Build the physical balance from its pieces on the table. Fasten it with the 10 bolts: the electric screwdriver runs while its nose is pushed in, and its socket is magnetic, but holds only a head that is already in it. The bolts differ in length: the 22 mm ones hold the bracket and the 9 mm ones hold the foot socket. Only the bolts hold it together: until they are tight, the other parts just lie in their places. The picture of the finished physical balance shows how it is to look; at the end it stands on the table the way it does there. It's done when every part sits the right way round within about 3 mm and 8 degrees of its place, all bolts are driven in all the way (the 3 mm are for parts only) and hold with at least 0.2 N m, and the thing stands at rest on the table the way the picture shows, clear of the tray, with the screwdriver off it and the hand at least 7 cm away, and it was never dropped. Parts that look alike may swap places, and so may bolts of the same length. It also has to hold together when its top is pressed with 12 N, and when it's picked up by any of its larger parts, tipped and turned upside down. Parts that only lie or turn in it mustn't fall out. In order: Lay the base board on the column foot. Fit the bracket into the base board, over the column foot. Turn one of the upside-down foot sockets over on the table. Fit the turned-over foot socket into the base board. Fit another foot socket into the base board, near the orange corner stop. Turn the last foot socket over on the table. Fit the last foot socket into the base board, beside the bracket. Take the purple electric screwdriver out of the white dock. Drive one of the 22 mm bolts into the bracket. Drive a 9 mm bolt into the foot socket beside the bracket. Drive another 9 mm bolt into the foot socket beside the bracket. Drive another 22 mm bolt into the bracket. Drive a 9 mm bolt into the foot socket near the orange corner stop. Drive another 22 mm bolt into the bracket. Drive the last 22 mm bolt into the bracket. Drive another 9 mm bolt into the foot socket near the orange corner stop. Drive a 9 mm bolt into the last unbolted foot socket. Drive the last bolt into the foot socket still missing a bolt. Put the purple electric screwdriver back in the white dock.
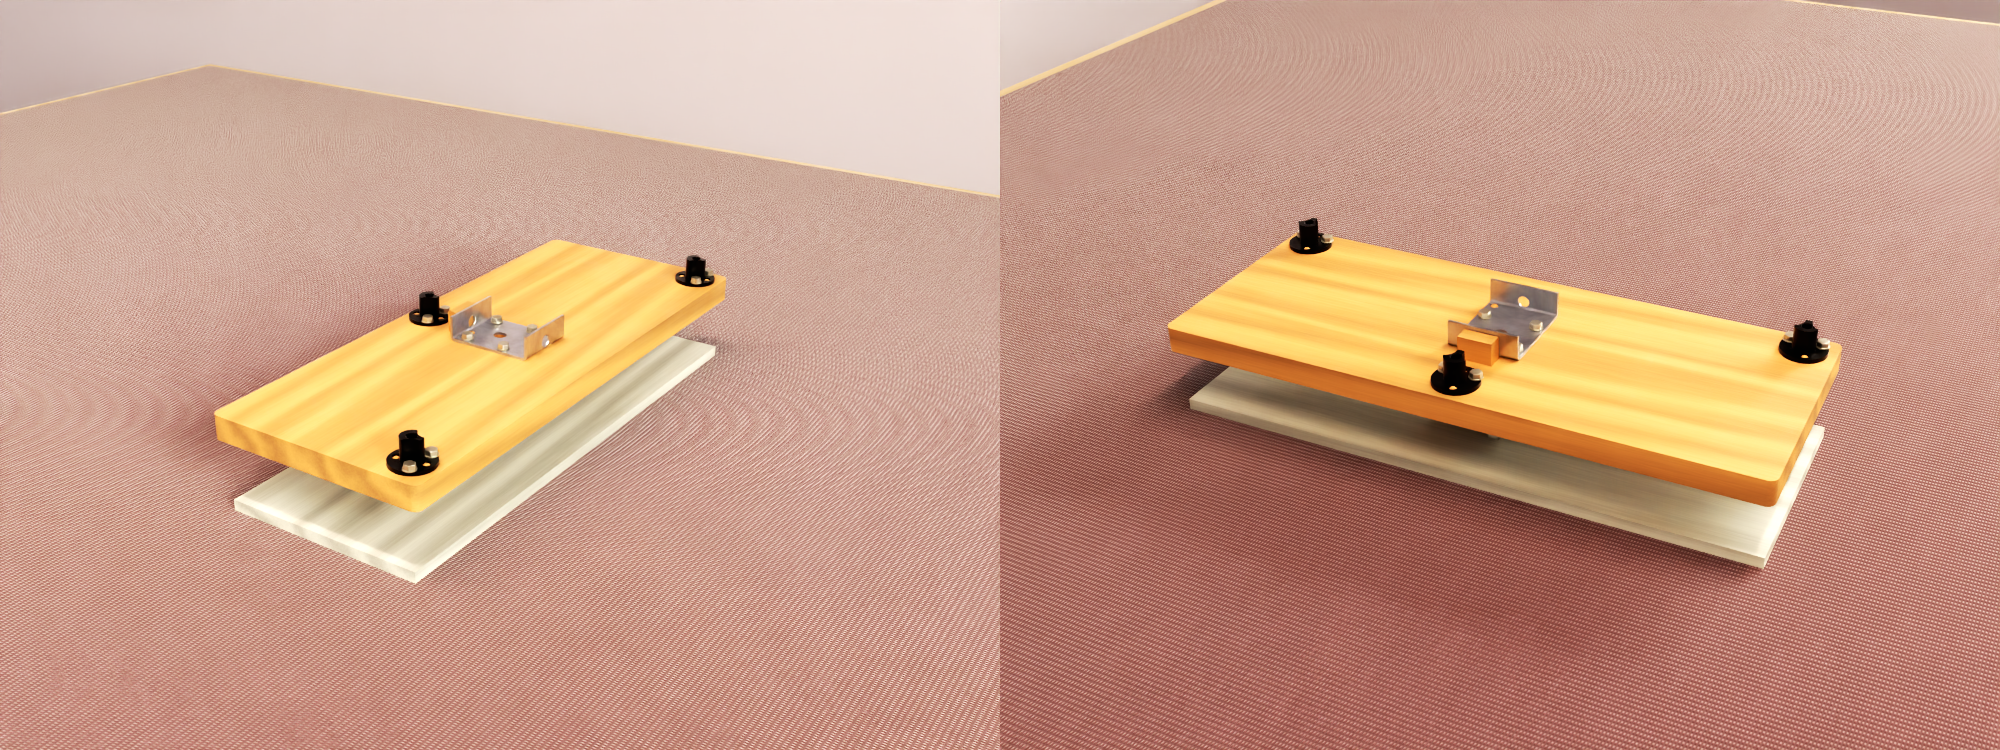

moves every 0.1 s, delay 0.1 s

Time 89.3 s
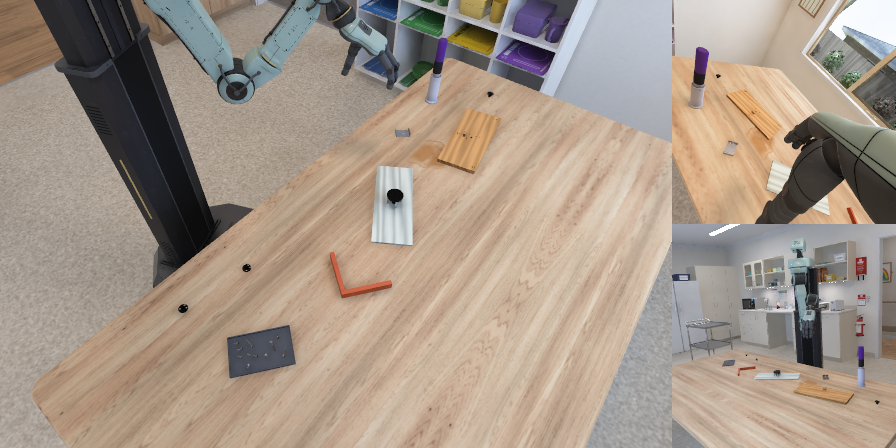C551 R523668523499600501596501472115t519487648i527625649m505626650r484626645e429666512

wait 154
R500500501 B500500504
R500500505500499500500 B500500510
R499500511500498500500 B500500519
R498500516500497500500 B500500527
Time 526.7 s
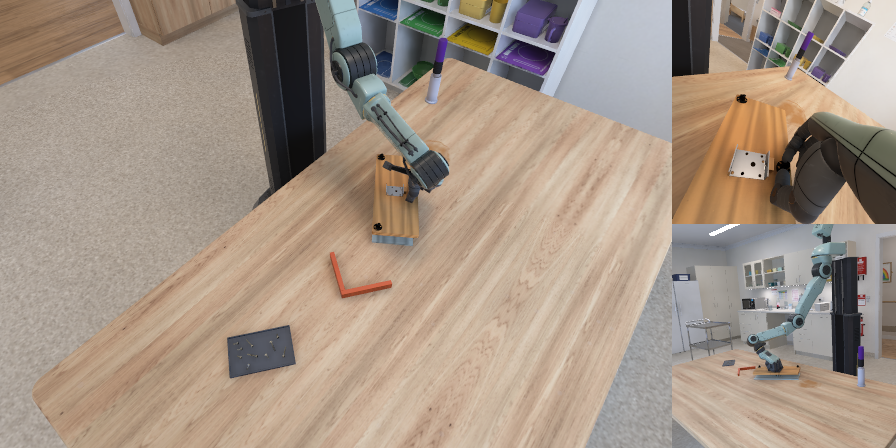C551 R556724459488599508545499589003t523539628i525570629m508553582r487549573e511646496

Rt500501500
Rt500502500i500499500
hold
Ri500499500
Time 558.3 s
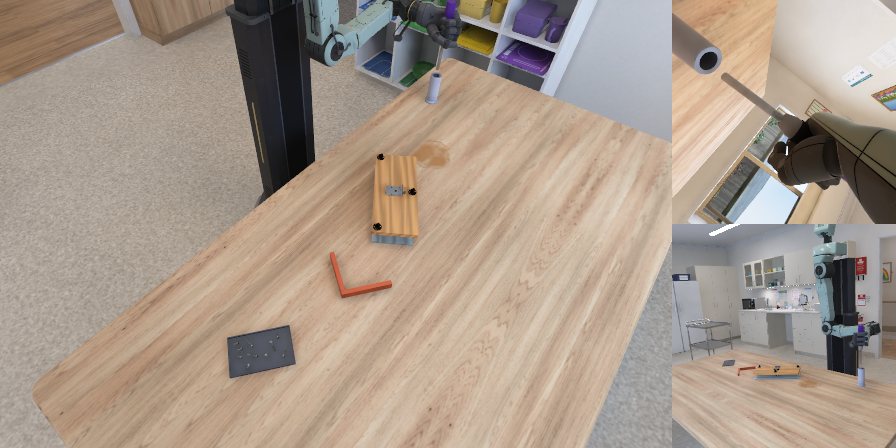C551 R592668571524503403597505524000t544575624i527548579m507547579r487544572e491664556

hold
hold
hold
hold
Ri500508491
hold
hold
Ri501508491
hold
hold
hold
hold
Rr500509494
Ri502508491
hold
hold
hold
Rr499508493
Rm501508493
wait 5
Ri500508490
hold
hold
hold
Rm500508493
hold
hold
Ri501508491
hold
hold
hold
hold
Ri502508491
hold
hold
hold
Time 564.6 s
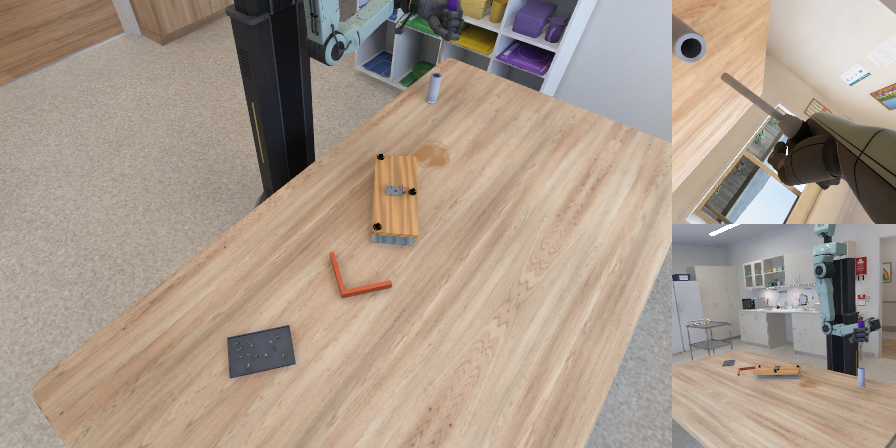C551 R592662571524503403597505524000t544575624i527548579m507547578r487544572e492664557

R499499505501499500500 B500500512
R499499508501498500500 B500500517
R498500509501498500500r499508493 B500500522
R498500509500498500500 B500500526
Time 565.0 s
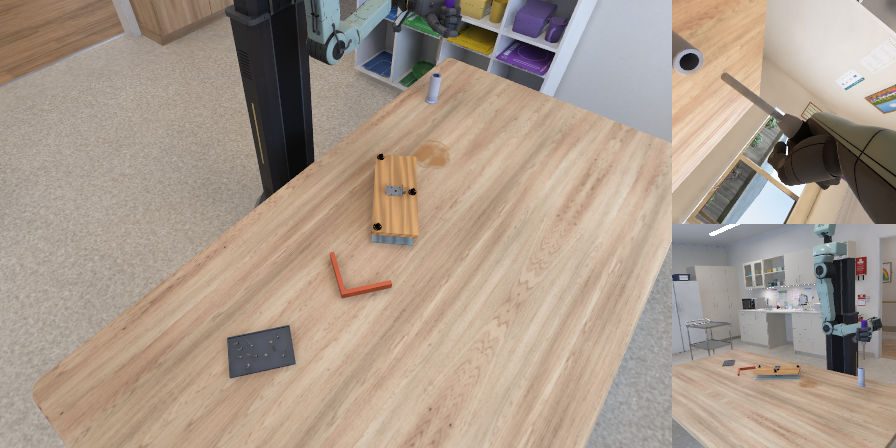C551 R591661579530504405595505530000t544575624i527548579m507547578r487544572e492664559

R498499509500498500500 B500500531
R498499509501498500500 B500500536
R498500508501498500500 B500500540
R498500508501498500500 B500500544
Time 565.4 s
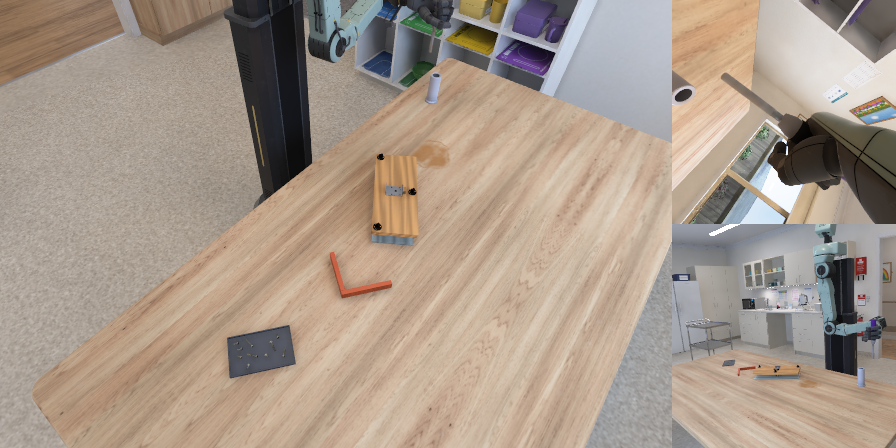C551 R588661595542503409590505542000t544575624i527548579m507547578r487544572e493664562

R497499507501498501500 B500500548
R497499507501498501500i501508491 B500500552
R497499506501498500500 B500500555
R497500505 B500500558
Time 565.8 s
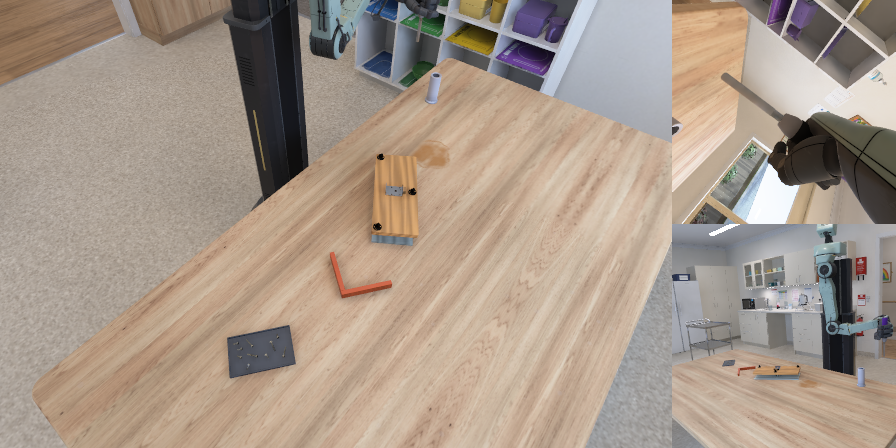C551 R581661615558504419581505558000t544575624i527548579m507547578r487544572e493664566

R497500505501499500500 B500500560
R497499505501498500500 B500500563
R497499504 B500500565
R497499503500499501500 B500500567
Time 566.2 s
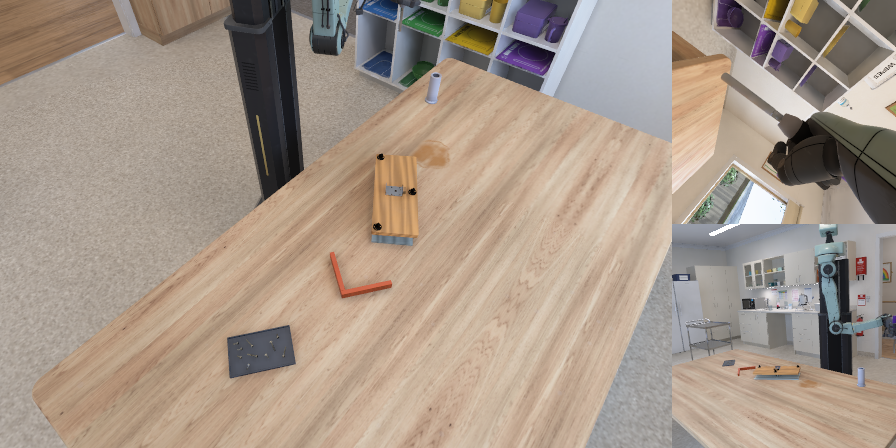C551 R568661637574503433567505574000t544575624i527548579m507547578r487544572e492664570

R498499502 B500500568
R498499502 B500500569
R498500501501499500500 B500500569
R498499501i500508491 B500500570
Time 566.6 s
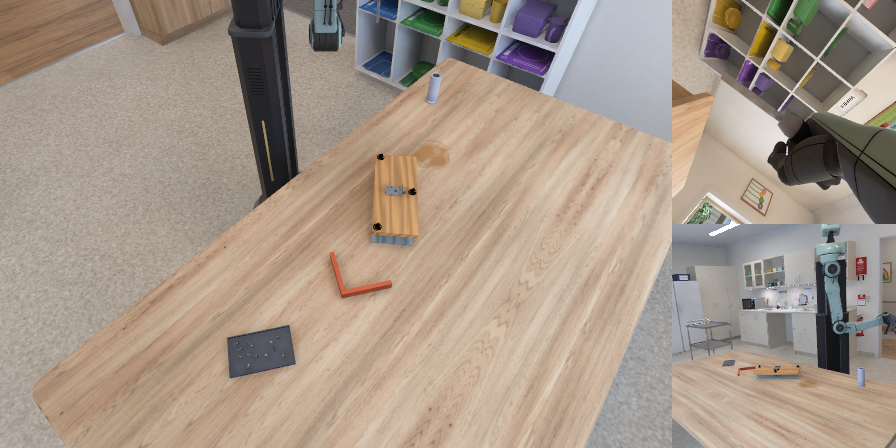C551 R549661657587503450550505587000t544575624i527548579m507547578r487544572e490664575

R499499500 B500500569
B500500569
B500500568
R501499499r500509493 B500500566
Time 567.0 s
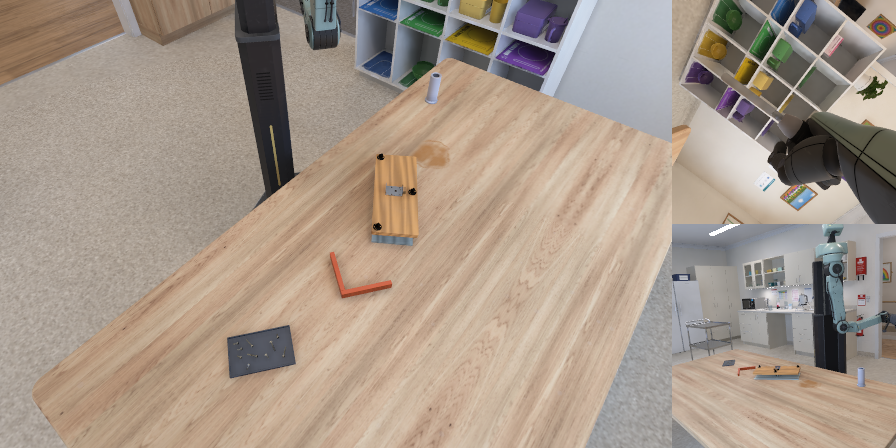C551 R527661671596503471529505595000t544575624i526548579m507547578r487544572e487664579

R502499499500501501500i501508491 B500500565
R503500499 B500500563
R503500499 B500500560
R504499498 B500500558
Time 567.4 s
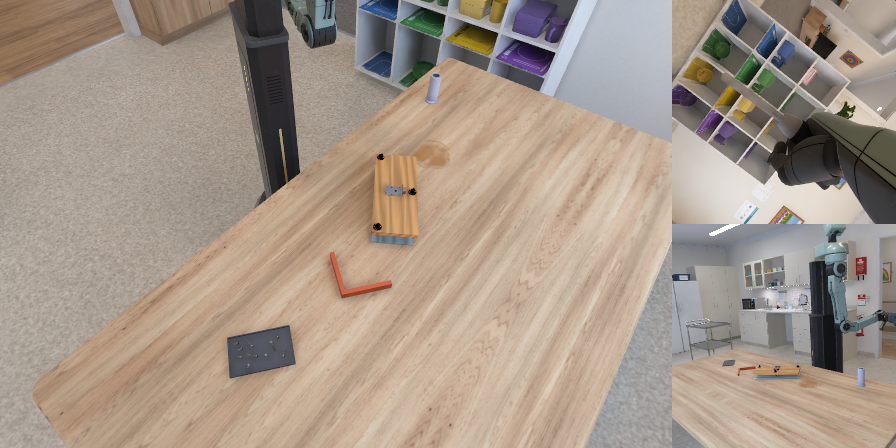C551 R506662680599503489511505599000t544575624i526548579m507547578r487544572e484664581

R505499498501501501500i502508491 B500500555
R506500498500502501500 B500500551
R506500499 B500500548
R506499499500501501500 B500500544
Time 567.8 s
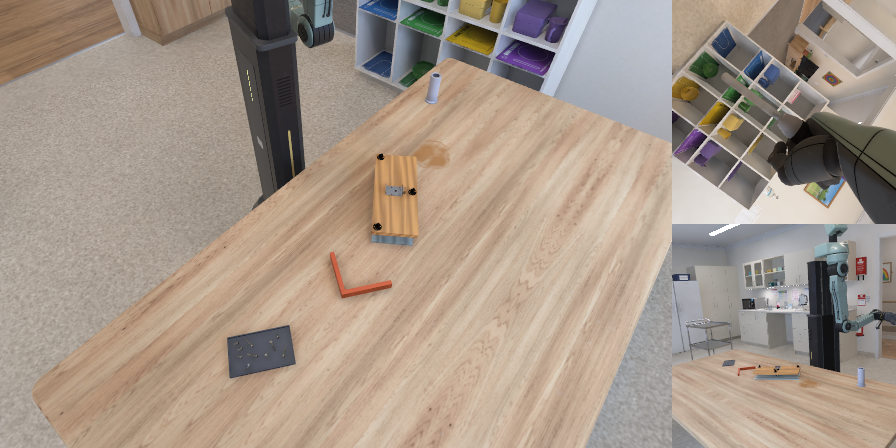C551 R489662684600503504496506600000t544575624i527548579m507547578r487544572e482664583

R507499499501502501500 B500500540
R508499499500502500500 B500500535
R508499499500502500500 B500500531
R509500499500502501500 B500500526
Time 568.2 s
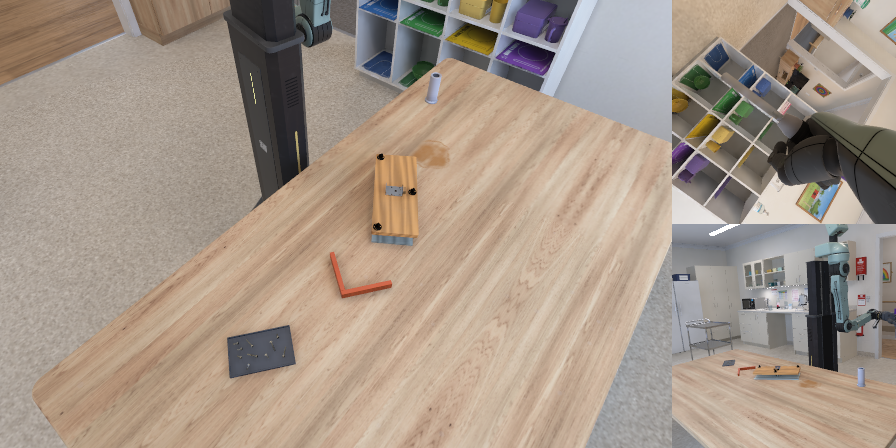C551 R477661685599503513487505599000t544575624i527548579m507547578r487544572e480664584

R509500500500502501500r499508494 B500500521
R509499500500502501500i501508491 B500500516
R509499500500502501500 B500500511
R509499499500502501500 B500500506
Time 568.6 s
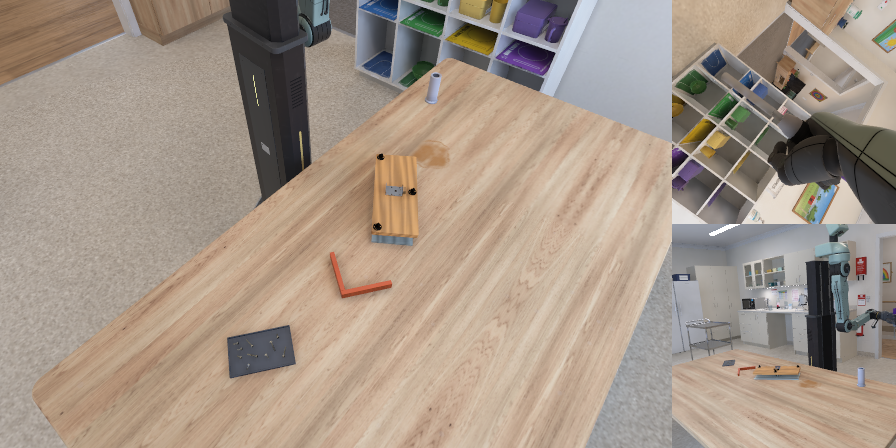C551 R474661685599503516484505599000t544575624i527548579m507547578r487544572e480664584

R509499499500502501500 B499500502
R508499500500502501500 B495500500
R506499500 B489500500
R502499499500501500500r499508494 B483500500
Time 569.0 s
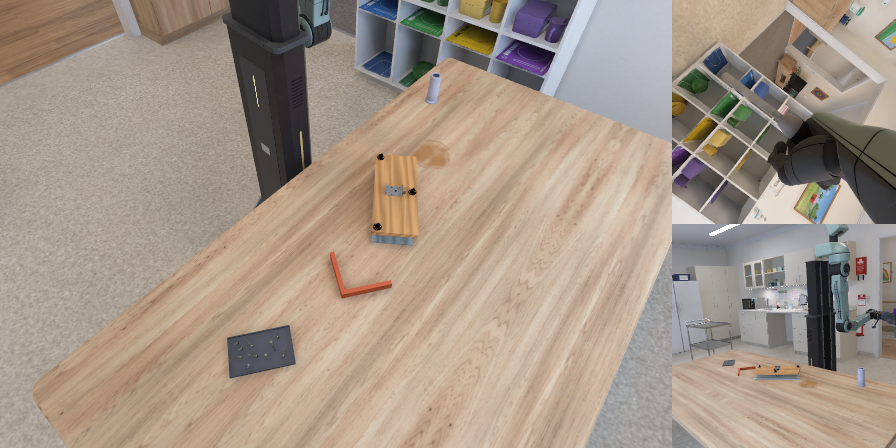C551 R476662684599504514486506599000t544575624i527548579m507548578r487544572e479664582

Ri500508491 B477500499
B472500499
B466500500
B461500500
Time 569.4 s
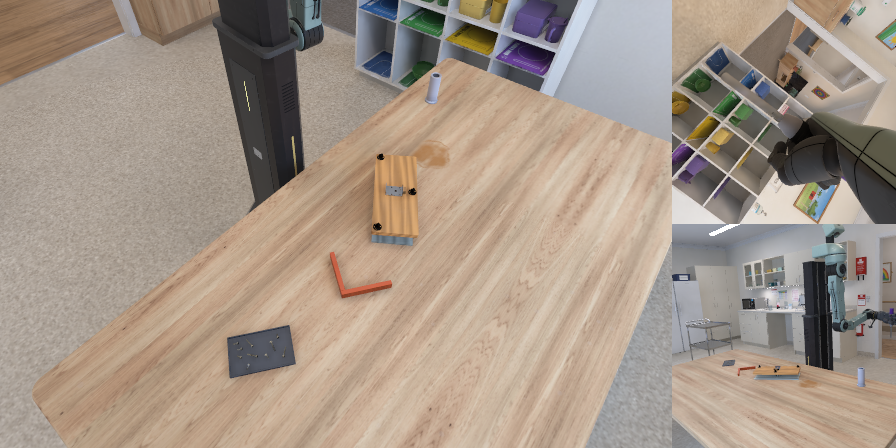C551 R469662677599503513487506599000t544575624i526548579m507548578r487544572e470664574

B456500500
B452500500
Ri501508491 B448500500
Rr499508493 B445500500
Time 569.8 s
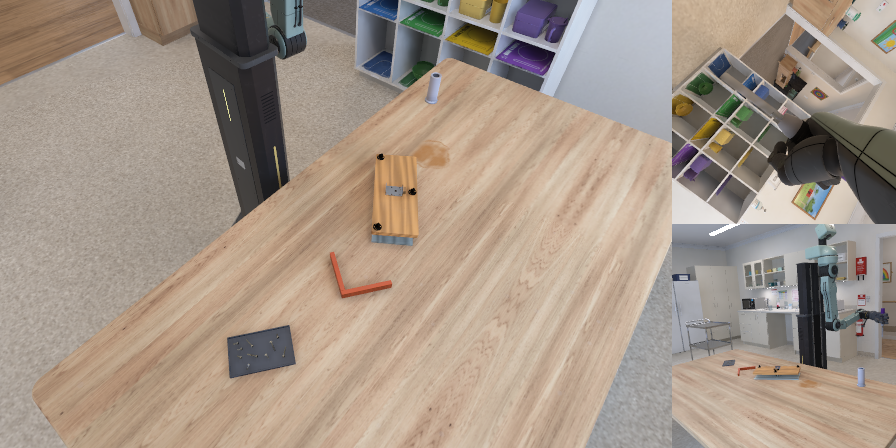C551 R454661663599503513487506599000t544575624i526548579m507548578r487544572e454664560

B442500500
Ri502507491 B440500500
B438500501
B436500501
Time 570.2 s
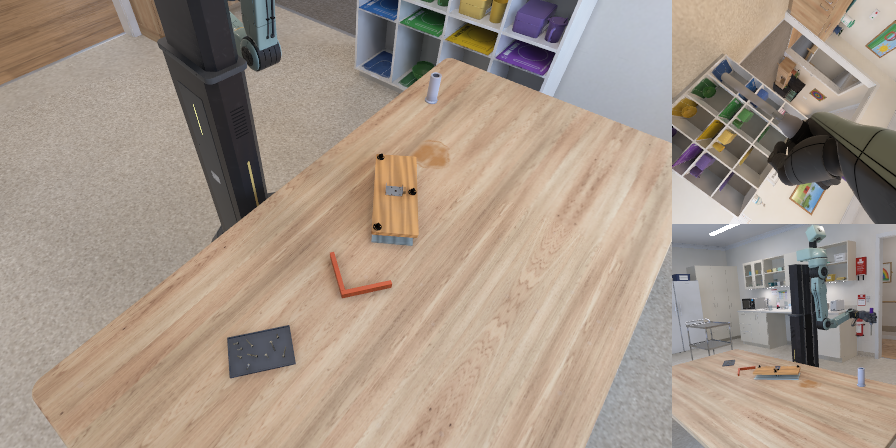C551 R435661645599503513487506599000t544575624i527548579m507547578r487544572e435664542

B435500500
B436500500
B436500500
B437500500
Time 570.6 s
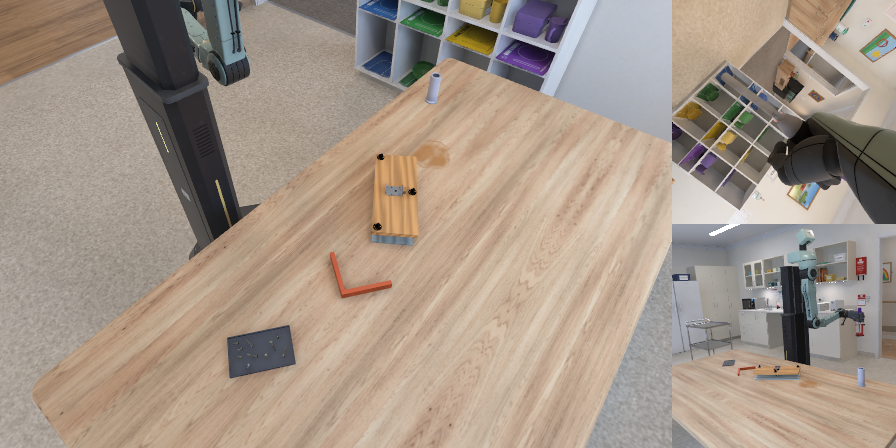C551 R414661625599503513487506599000t544575624i527548578m507547578r487544572e414664522

Ri501508491 B439500500
B441500500
B444500500
B447500501
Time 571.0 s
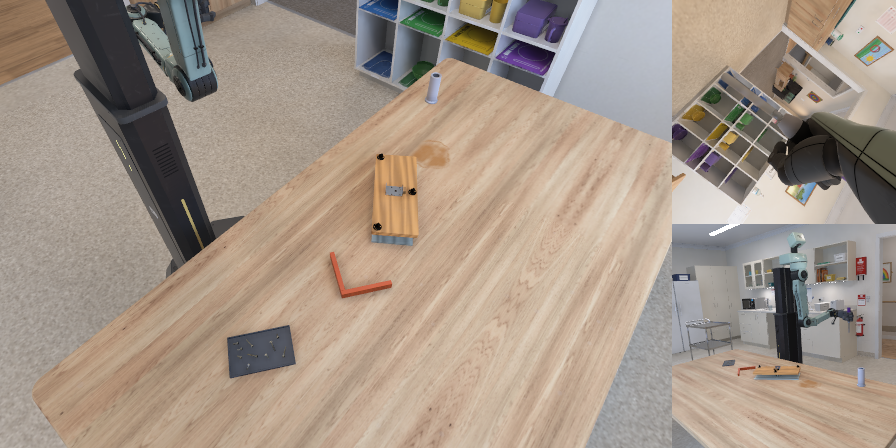C551 R394661607599503513487506599000t544575624i527548578m507547578r487544572e395664504

B450500501
B455500500
B460500500
B464500500
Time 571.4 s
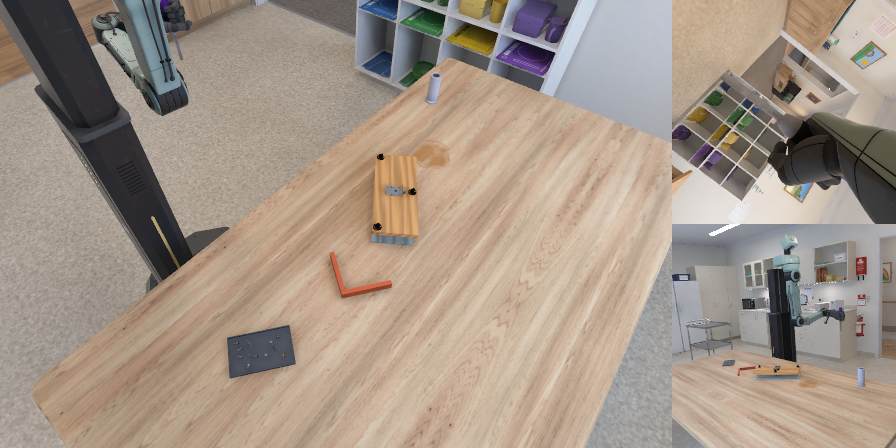C551 R379661592599503513487506599000t544575624i527548579m507547578r487544572e380664490

B469500500
B475500500
Ri500508491 B481500500
B487500500
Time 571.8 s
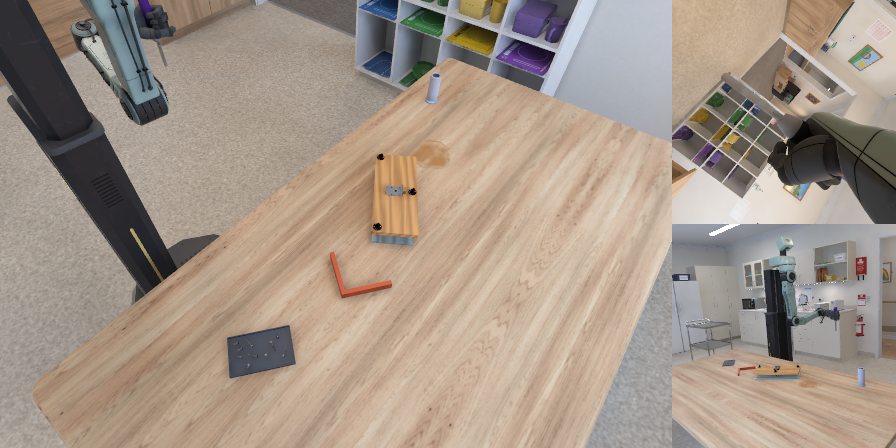C551 R369661583599503513487506599000t544575624i527548579m507547578r487544572e372664482

Rr500509494 B493500500
B498500498
R505500500500501501500 B500500490
R511500500500503501500i501508491 B500500477
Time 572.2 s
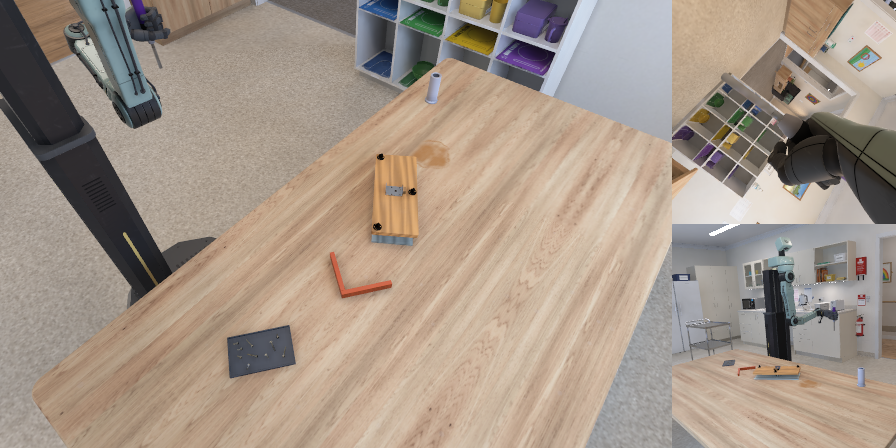C551 R368661582599503513487506599000t544575624i526548579m507548578r487544572e371664481

R517499499500504501500 B500500464
R520499497500505501500 B500500455
R520499496500504501500r499508494 B500500448
R516500497500503501500 B500500443
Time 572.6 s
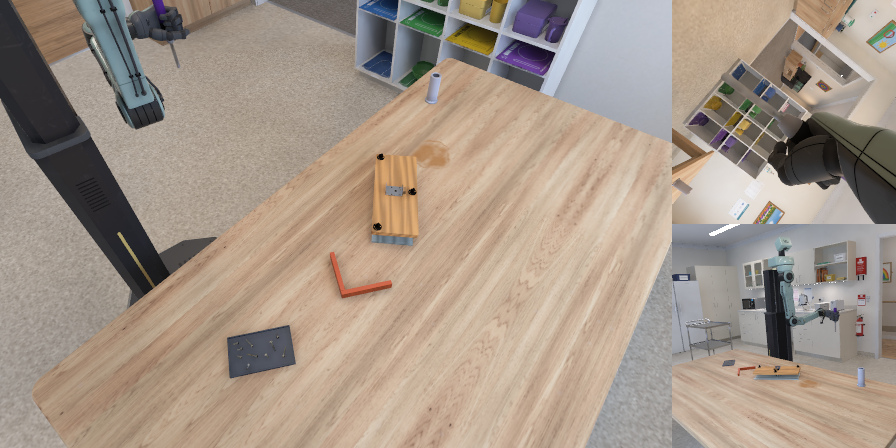C551 R389661579600503494505506600000t544575624i527548579m507548578r487544572e375664478

R511500497500503501500i502508491 B500500441
R507499497 B500500442
R501499499 B500500446
R496500501500499500500r499508493 B500500453
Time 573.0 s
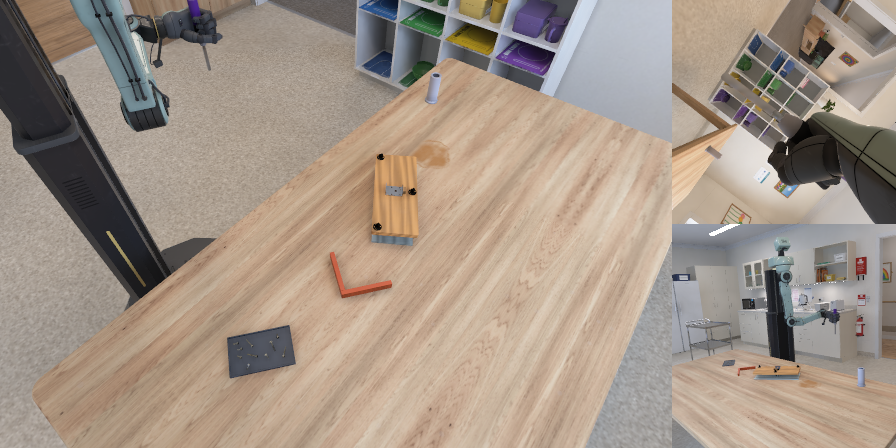C551 R414661570596504474526506596000t544575624i527548578m507548578r487544572e378664475

R491499504500498500500 B500500463
R487499506501497501500 B501500474
R484499508501496501500 B501500486
R482500509500495501500
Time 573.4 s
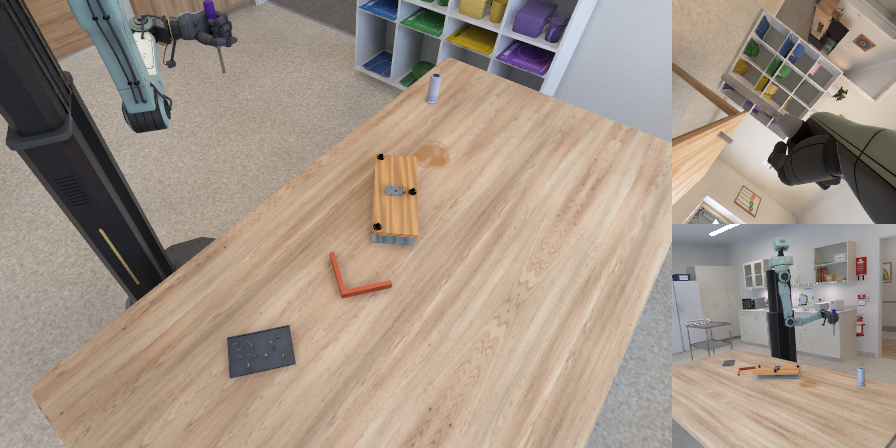C551 R421661566594504467533505594000t544575624i527548578m507548578r487544571e379664475

R483500508500495501500i501508491
R488499506
R494499503501499500500
R497499501
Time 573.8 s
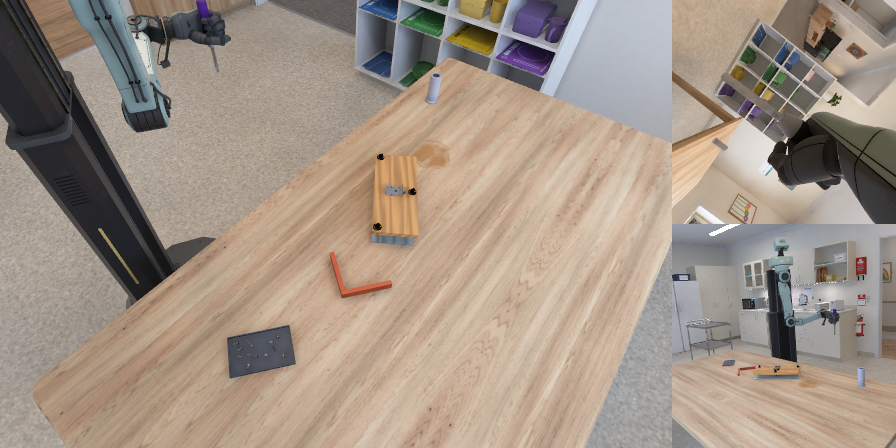C551 R415661570596503472528505596000t544575624i527548578m507548578r487544571e378664476

R499500500500499501500
R500499500
hold
hold
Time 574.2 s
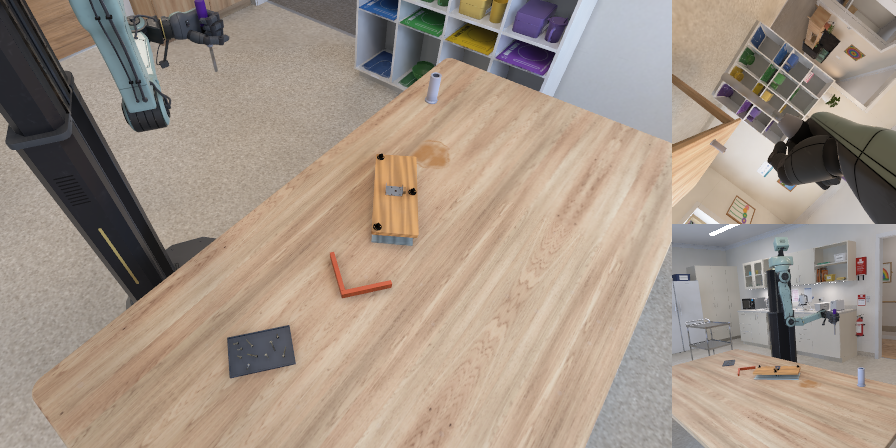C551 R415661570596503473526506596000t544575624i527548578m507548578r487544571e378664476

hold
hold
Ri500508491
hold
Rm501508493
hold
hold
Ri501508491r499509494
hold
hold
Rm500508493
hold
hold
Ri502508491
Rr499508494
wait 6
Ri501508491
Rm500509494
hold
R505501498501501501500
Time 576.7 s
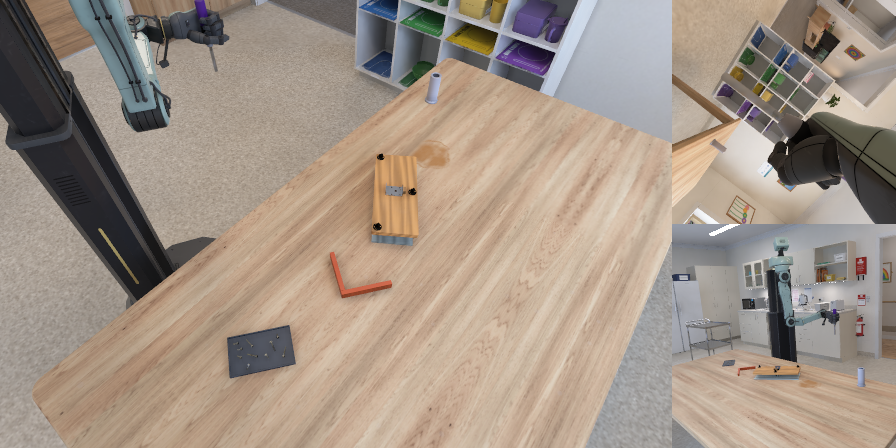C551 R415661570596503473526506596000t544575624i527548578m507548578r487544572e378664476

R517504495502504502500r500508493
R529507491504506503500
R535508489505507504500m500508493
R538509487505508504500
